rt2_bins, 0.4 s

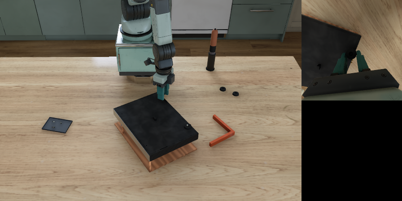R 336 96 126, 0 0 -100, -87 50 0, 31. Camera 1460 63 1033, -77 -1 -64, -1 100 -1

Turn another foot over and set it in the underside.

0 126 125 121 128 128 128 177
